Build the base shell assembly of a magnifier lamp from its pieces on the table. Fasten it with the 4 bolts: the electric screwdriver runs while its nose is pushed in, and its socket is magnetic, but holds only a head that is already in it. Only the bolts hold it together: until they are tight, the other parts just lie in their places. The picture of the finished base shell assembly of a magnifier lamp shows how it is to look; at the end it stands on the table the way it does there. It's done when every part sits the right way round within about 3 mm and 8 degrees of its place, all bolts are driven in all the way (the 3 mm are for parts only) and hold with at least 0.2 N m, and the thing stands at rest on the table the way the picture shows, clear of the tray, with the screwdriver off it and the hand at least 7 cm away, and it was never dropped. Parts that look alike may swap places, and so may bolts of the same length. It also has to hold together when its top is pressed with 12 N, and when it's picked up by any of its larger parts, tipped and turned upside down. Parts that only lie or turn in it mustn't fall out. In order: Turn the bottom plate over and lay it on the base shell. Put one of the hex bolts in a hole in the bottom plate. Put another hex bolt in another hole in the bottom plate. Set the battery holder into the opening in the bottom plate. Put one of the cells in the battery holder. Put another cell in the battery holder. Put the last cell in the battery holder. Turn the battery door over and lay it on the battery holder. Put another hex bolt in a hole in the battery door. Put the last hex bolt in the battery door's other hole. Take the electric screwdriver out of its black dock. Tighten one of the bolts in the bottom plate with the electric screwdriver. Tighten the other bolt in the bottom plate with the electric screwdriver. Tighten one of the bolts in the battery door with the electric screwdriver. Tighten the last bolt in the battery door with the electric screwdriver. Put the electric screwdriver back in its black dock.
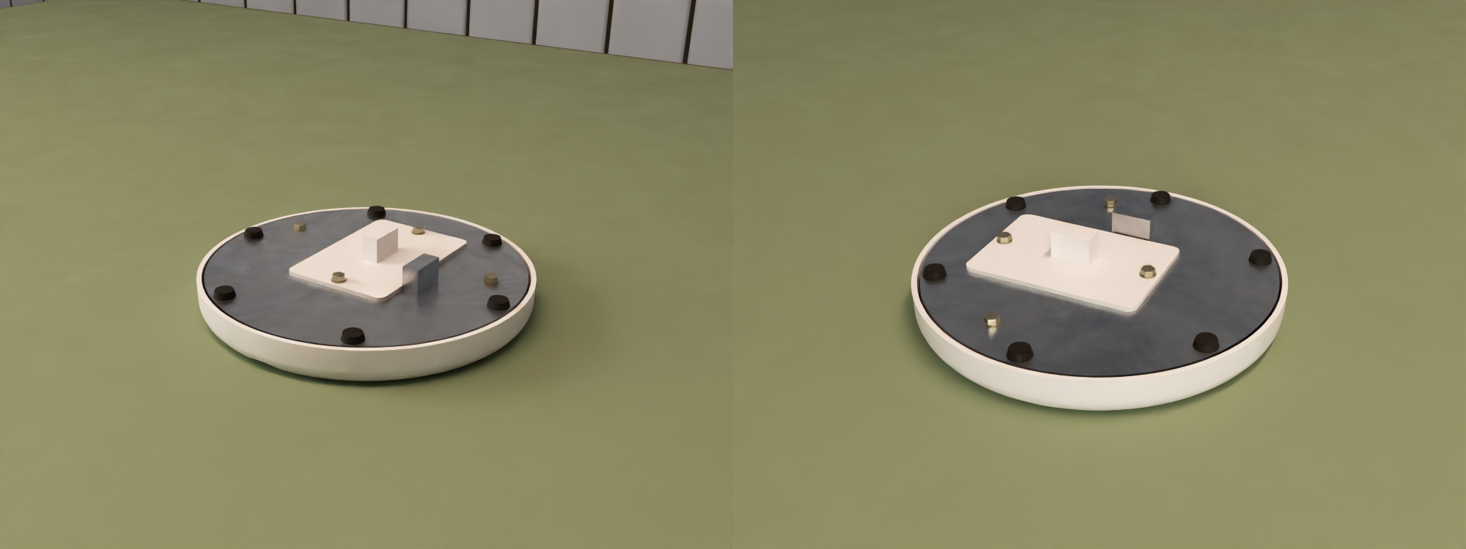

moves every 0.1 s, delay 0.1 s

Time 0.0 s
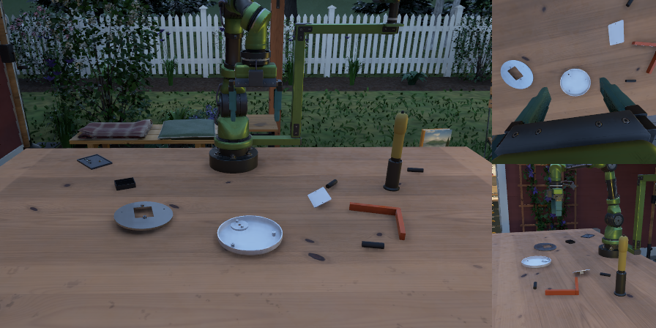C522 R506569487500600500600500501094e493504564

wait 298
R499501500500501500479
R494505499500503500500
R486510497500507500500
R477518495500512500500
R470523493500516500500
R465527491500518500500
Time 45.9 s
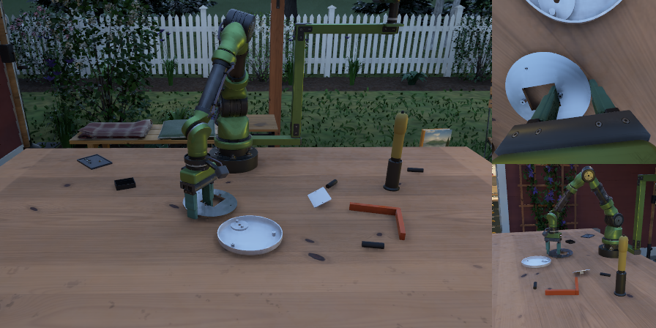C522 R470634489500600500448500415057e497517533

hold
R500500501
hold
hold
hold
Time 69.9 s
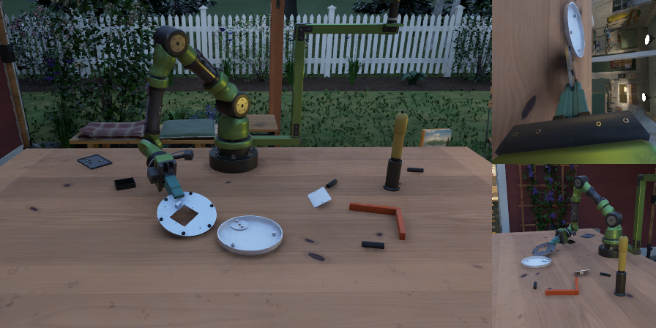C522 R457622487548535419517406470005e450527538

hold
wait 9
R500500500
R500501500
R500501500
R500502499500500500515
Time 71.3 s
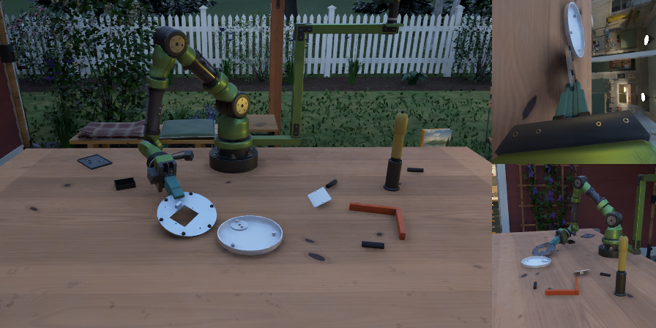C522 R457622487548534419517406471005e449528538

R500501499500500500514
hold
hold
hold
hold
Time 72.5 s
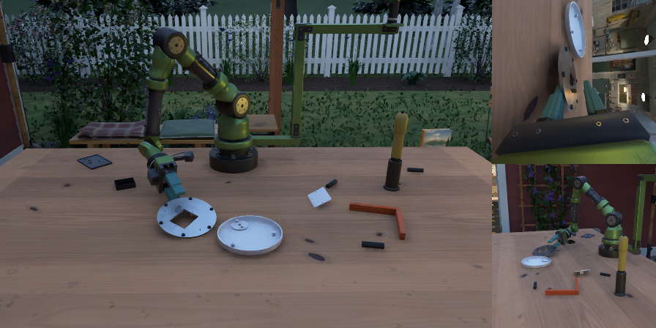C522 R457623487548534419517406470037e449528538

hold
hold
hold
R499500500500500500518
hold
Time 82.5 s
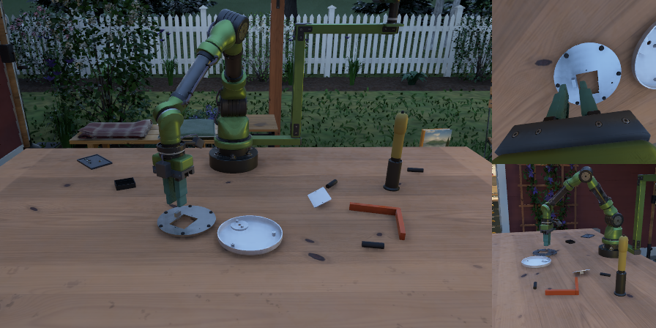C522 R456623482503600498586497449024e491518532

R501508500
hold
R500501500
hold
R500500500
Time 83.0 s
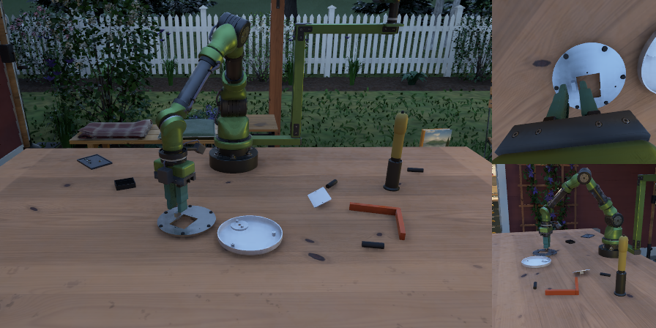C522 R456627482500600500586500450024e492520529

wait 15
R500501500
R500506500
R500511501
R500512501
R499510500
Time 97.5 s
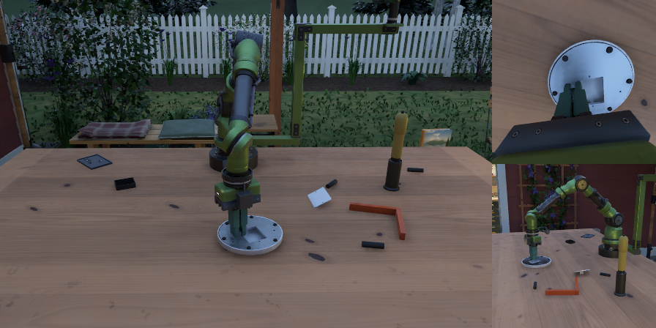C522 R496630457500600500589500545008e502529521

hold
hold
hold
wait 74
R500493500
R500486501
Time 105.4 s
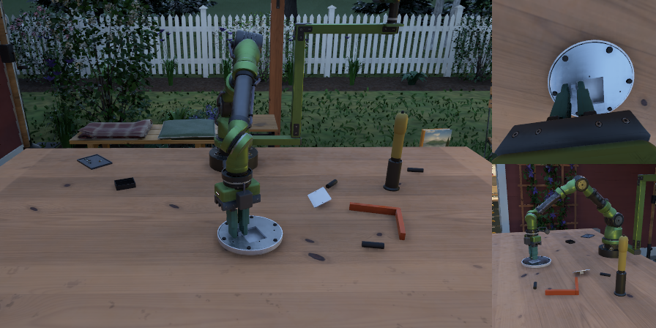C522 R496630457501600501589499545017e502529521

R497482502500502500500
R493483505500504500496
R484486512500508500500e498489511
R474490519500513500500
R466493525500518500507
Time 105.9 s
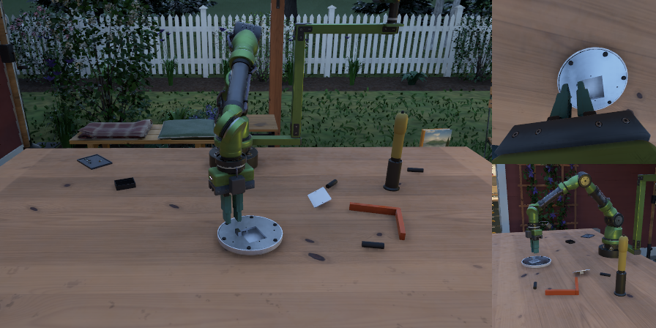C522 R491622460501600500593499537012e501524525

R460495529500521500500
R458496531500524500500
R457497532501525500500
R457498533501526501500
R458498533501528501500
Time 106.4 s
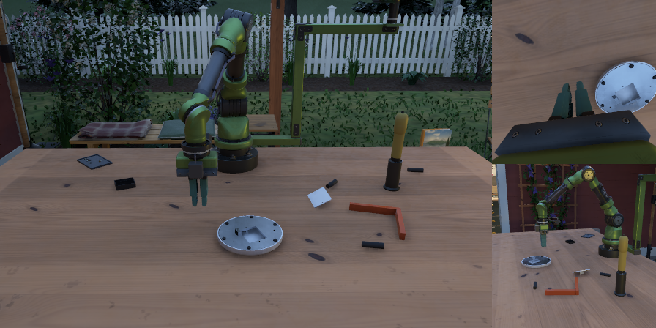C522 R469619476501600500600499496013e495517533

R460498533500529500500
R460497533500529500500
R461497534501529500500
R461497535501530500500
R462497535500531501500
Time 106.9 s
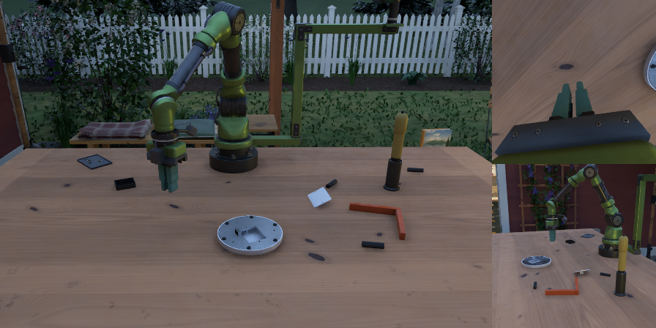C522 R448618494501600500583499445013e489513539

R462498536500531501500e493499503
R462498537501531500500
R462498537501531500500
R463498537500532500500
R463498537500532500500
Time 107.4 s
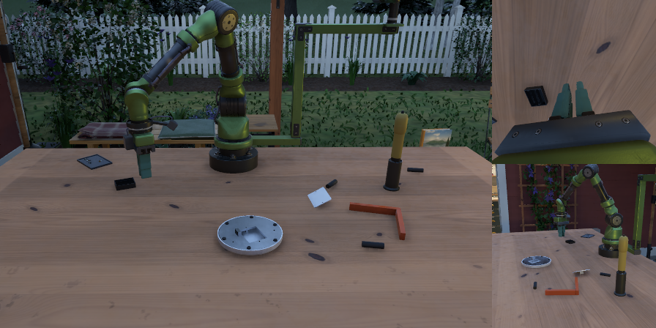C522 R428617514500600500539500408013e484512541

R463498538501531500500
R464498538501531501500
R465497538500531501500
R465497539500530500500
R466498539500529500500
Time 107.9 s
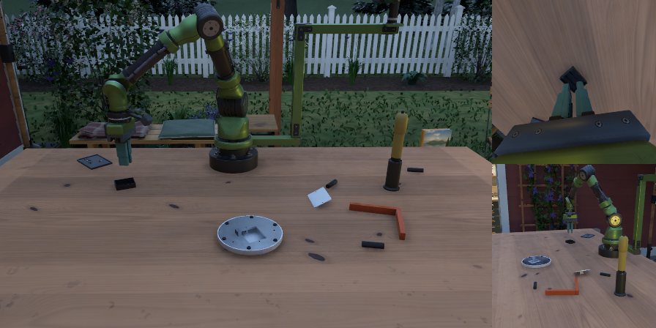C522 R408615534500600500482500402013e474515539

R468498538500527500500
R471498535500524501500
R474498532501521501500
R479499526501517500500
R483499520500513500500
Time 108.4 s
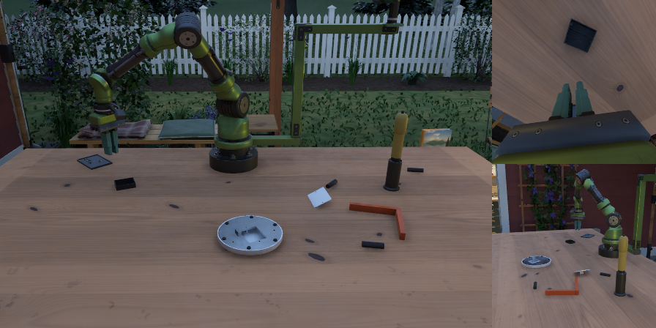C522 R393614553500600500440500420013e461521538

R487499515500510500500
R489499513500509500500
R486499518500511501500
R482499525500514501500e481512502
R478498529500516500500
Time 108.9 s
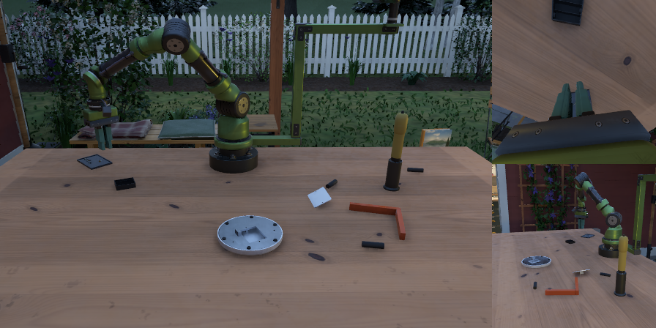C522 R385614562500600500425500434013e453525539

R477498530500516500500
R480498528500514500500
R484499523500512500500
R488499516500508501500
R492500510500505501500
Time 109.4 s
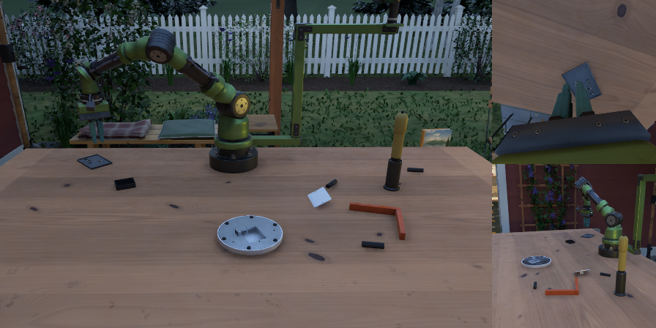C522 R375613576501600500410500456013e441531543

R496500505
hold
hold
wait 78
R499503500500504500500
R498507500500509500500
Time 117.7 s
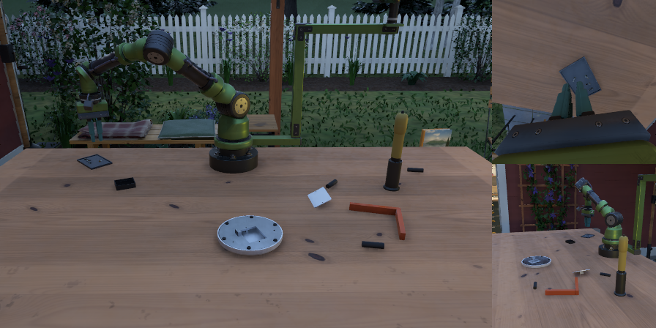C522 R373613578500600500409500458013e439532544

R497512500500514499500
R496516500500519500500
R496516500500520500500
R497514500500518500500
R497512501500514500500
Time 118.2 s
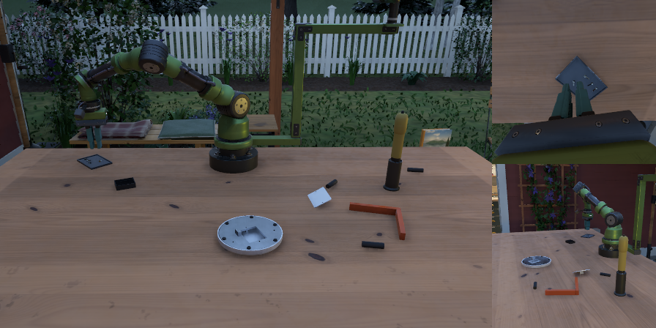C522 R372619578500600500401500484013e436538541

R498512500500511500500
R499514500501508500500
R500517500500505500500
R501517500500502500500
R501512500
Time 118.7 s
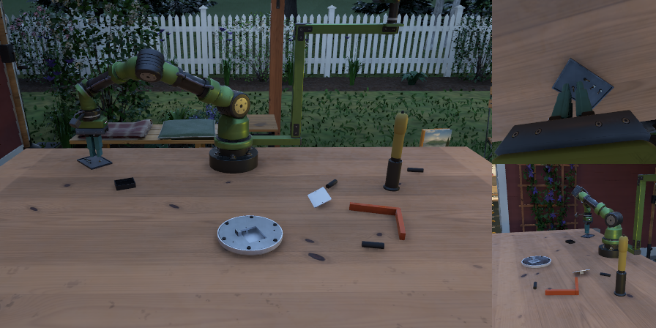C522 R371628578501600500400501503013e433544539

R501507500
hold
R500500500
hold
hold
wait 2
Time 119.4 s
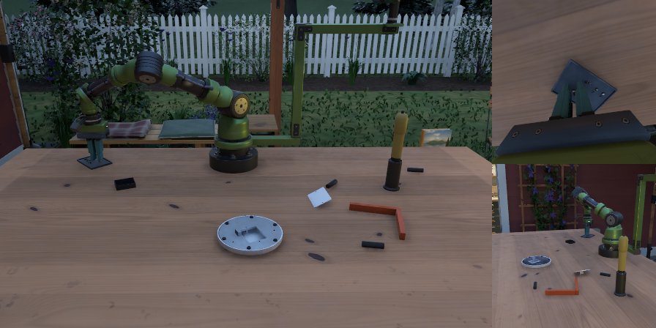C522 R371630578500600500400500503013e432546539

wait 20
R500501500500501500500
R501503500500503500500
R502505500500505500500
R502506500
R501505500
R500505500
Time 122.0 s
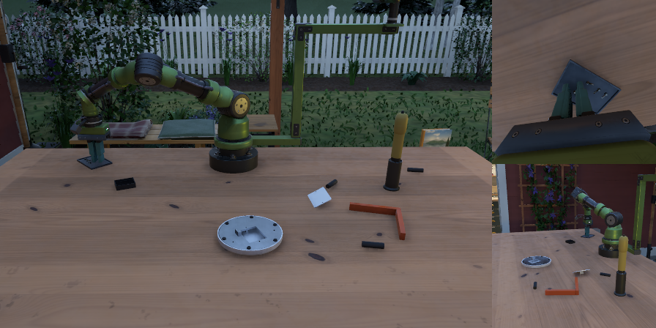C522 R372632578500600500400500508013e432547538

R500504500
R500503500
R500502500
Re500504497
hold
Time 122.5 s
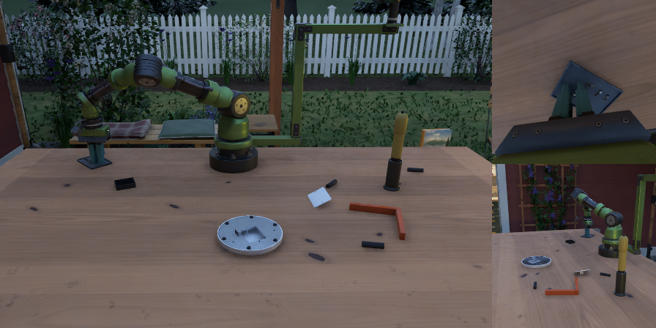C522 R372634578500600500400500508013e432548538

hold
R500500500500500500497
hold
hold
R500500499500500500497
hold
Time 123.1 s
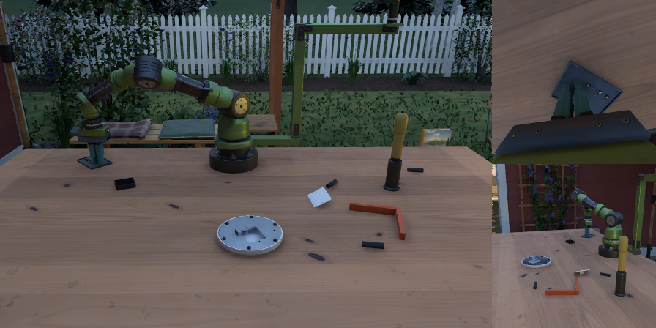C522 R372634578500600500400500508010e432548538

R500500500
hold
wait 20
R500498500500500500497
R500491500
R501484498
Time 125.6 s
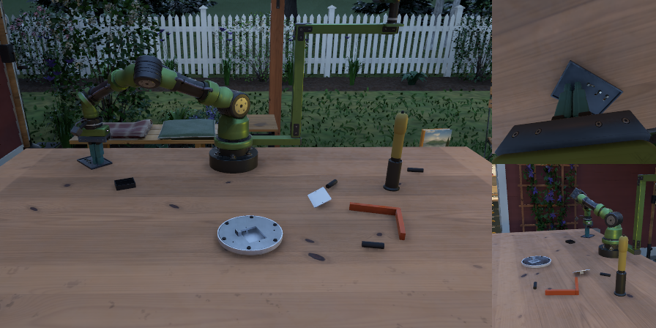C522 R372633578500600500400500508007e432548538

R506482491498499500505
R512485483495498499500
R520490472492497497505
R526495463491496496500
R530496458490495497500
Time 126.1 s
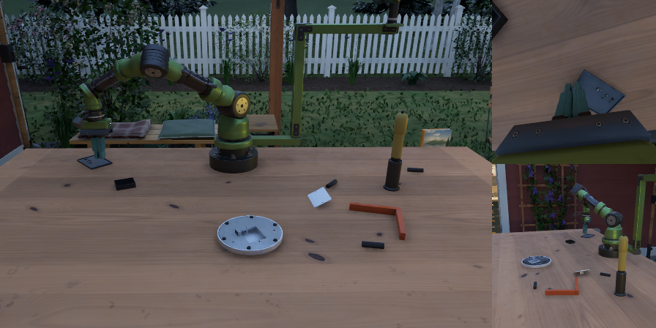C522 R378626569503600492400503504006e437541537

R532496456489495497500
R532496457488495496500
R531496458488495496500
R531495458488495496500
R533495457489495496500e521487497
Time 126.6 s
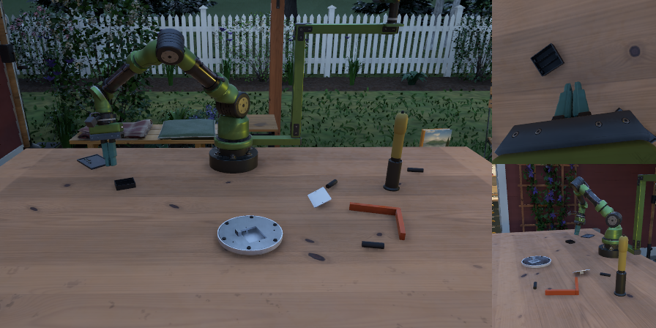C522 R395624546510596472401508494006e449531534

R534496457489495497500
R534497458489495497500
R534497459488495496500
R534498459488495496500
R535499460489495497500
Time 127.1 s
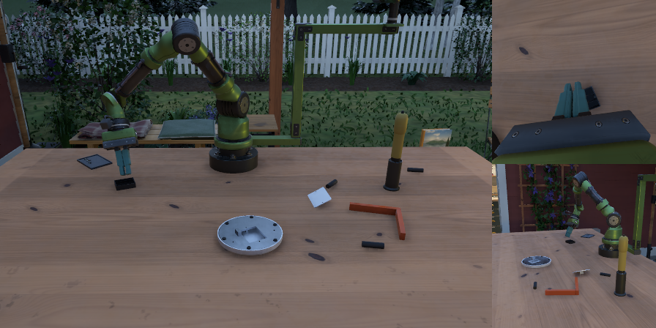C522 R413622524519587454402512483006e460524534

R535499460489495497500
R535499461489495496500
R536498462488495496500e512498496
R536498462488495497500
R537498462489495497500
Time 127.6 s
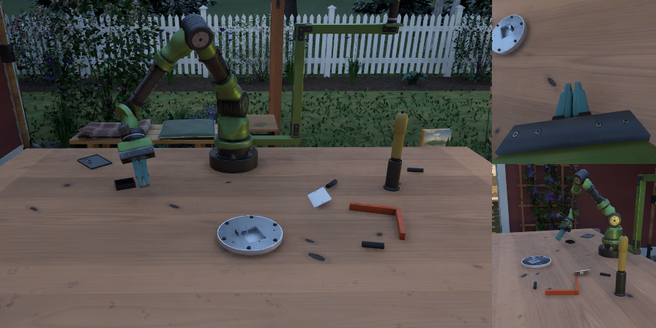C522 R430621505528576441405513472006e467521533

R538498462489495496500
R538497463488495496500
R537498464488495497500
R538498464488495497500
R538497464489495497500
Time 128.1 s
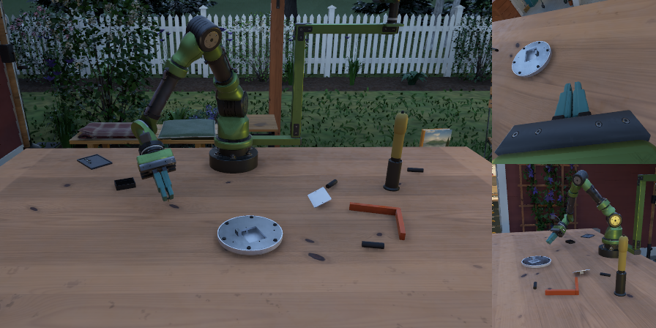C522 R450620484538560430409512461006e473522530

R539497464488495497500
R539496465488495496500
R540496467488495496500
R540496467488495497500
R539497468488495497500e513514485
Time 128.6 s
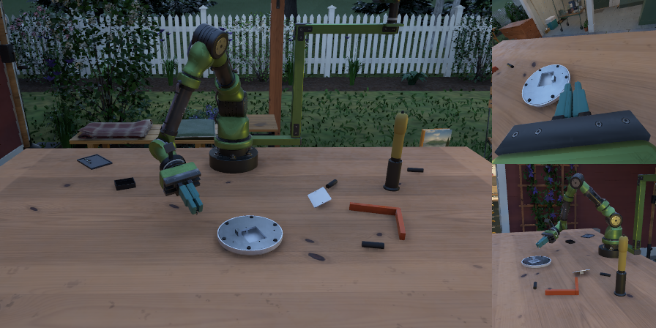C522 R473619464549540423414507449006e477526524

R537497470489496496500
R534498473490496497500
R527500478492497498500
R521504484494497498500
R513509490496498499500
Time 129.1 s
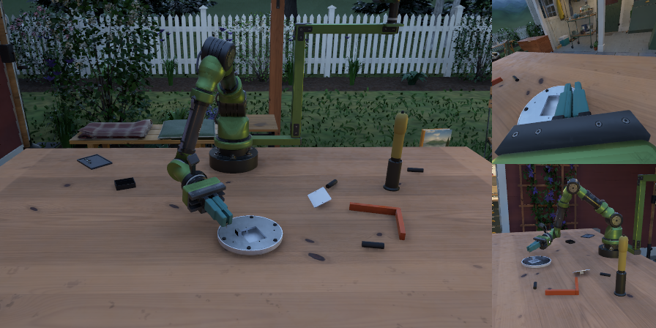C522 R490618450556524421418502443006e483533516

R507512495497499499500
R503513498
R500511500
hold
R500502500
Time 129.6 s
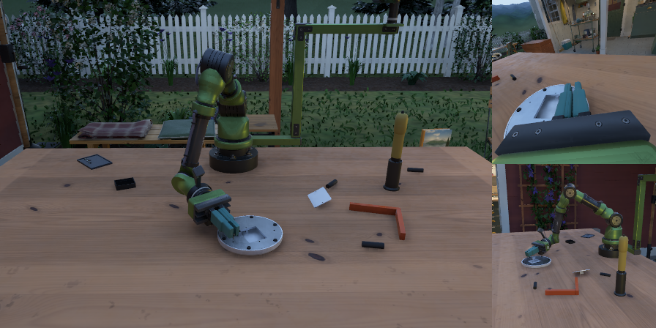C522 R494624448558519421419501441006e483540512

hold
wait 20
R499502500
R499503499
hold
R500501500
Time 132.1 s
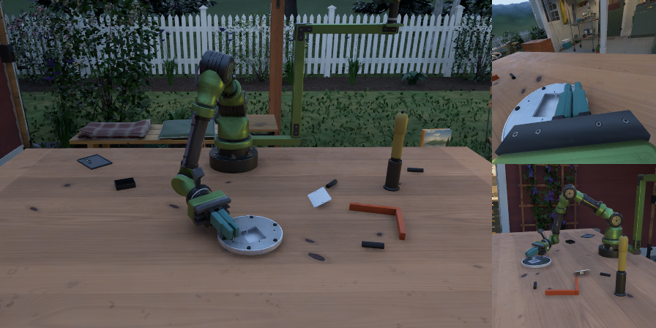C522 R494624447558520421419501441006e482541511

hold
R500502500
hold
R500501500
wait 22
R500501501
hold
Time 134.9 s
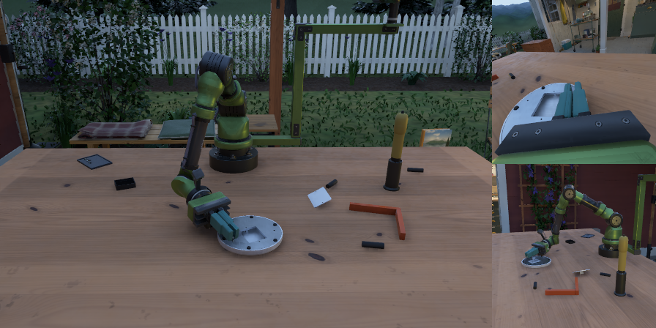C522 R494625447558519421419501441006e482541511

R500502501
R500502500
R500502500
R500502500
R499502500
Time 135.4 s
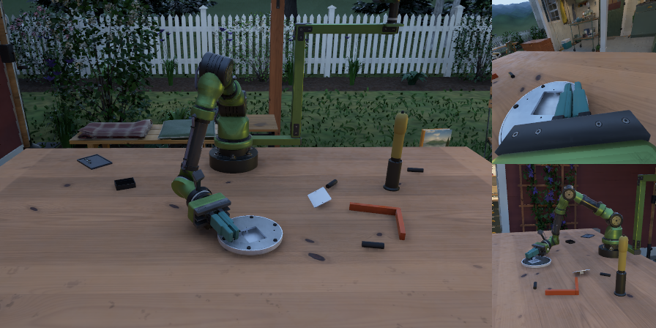C522 R494626448558520421419501441006e482542511

R499502500
hold
hold
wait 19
R500500500500500501514
R500500500500500501507
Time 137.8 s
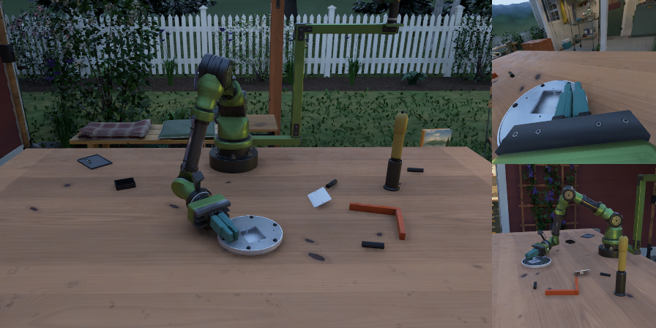C522 R493627448558519421419501441006e482543510

R500500500500500500500
hold
hold
hold
hold
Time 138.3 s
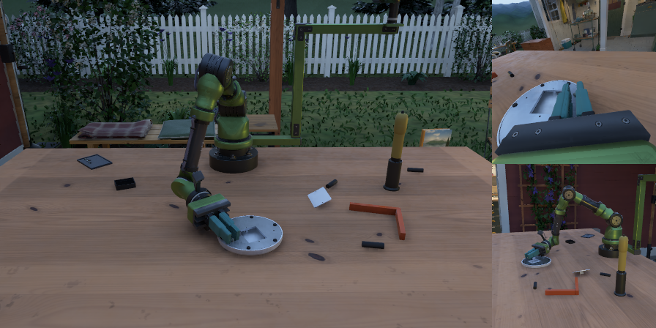C522 R493627448558520421419501441013e482543510

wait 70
R500498500
R499492501
R497485504
R492482509500500502500
R485483514500500505505
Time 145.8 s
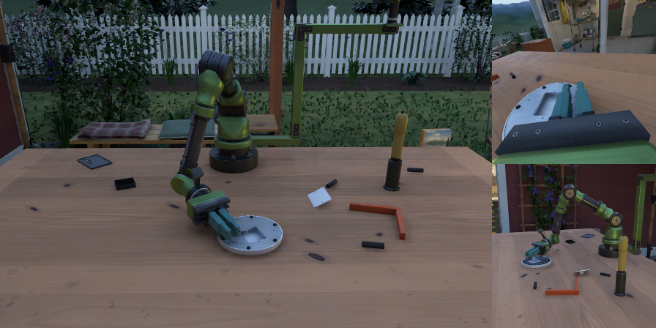C522 R493623448558520421419500441013e482540512

R476490521499499509500
R468496527498499513500
R462499531498498515500
R459500533499498516497
R458501534500498517500
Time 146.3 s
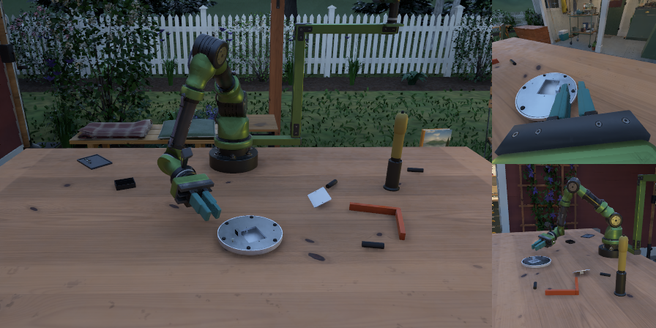C522 R479618460555529421422484440018e477531519

R459501534501498517500
R459501534502497517500
R459502535502497517500e489492512
R459502536503497516500
R460502536504497515500
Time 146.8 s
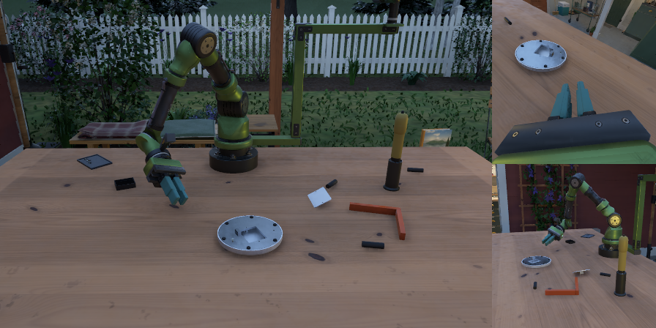C522 R459619477547544424431464437015e469525527

R460501535504496515500
R460501536505496515500
R460501537506496515500
R460501537507496515500
R460502538507496514500
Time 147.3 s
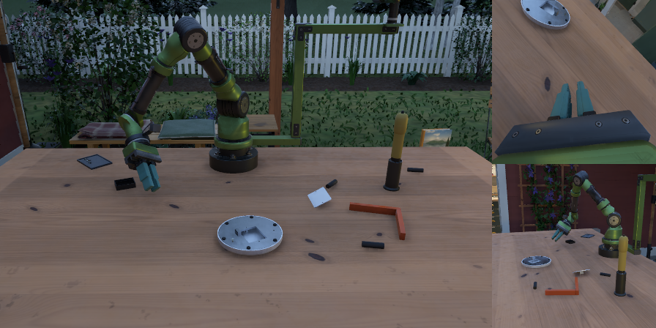C522 R435620498536563431449451429015e463522534

R460502539508496513500
R461501540508496512500
R462500540509496512500e490502504
R462501540510496512500
R462502540510496511500
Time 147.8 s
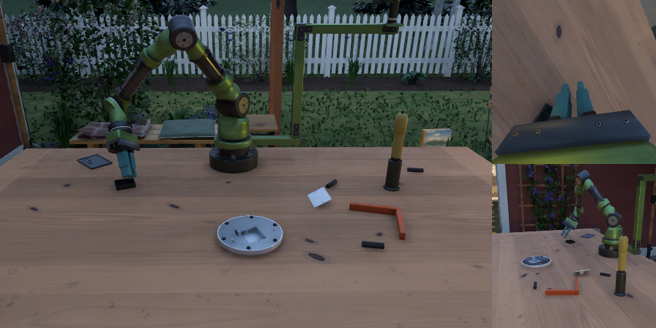C522 R416620517525578442465451420015e457522539

R462504542511496510500
R463505542512495509500
R463504542512495509500
R464504542512495509500
R465504543513496508500e482515500
